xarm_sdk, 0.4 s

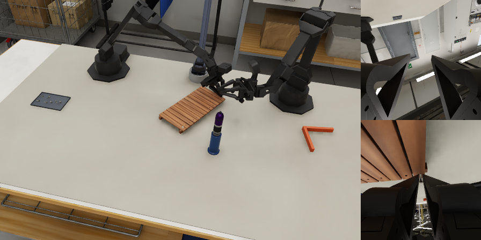R 159 135 41, 27 53 -80, -86 51 4, 6. L 333 134 196, 34 -94 1, 91 33 26, 36. Camera 1261 138 887, -72 -12 -69, -21 98 4
right.set_servo_cartesian([158.8, 134.7, 40.7, 176.8, 36.7, -122.3])
right.set_gripper_position(78)
left.set_servo_cartesian([333.2, 133.7, 195.8, 88.8, 75.0, 18.7])
left.set_gripper_position(458)

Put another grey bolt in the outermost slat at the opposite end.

right.set_servo_cartesian([159.6, 134.8, 42.4, 177.0, 36.6, -122.5])
right.set_gripper_position(24)
left.set_servo_cartesian([333.1, 133.6, 195.8, 88.6, 75.0, 18.4])
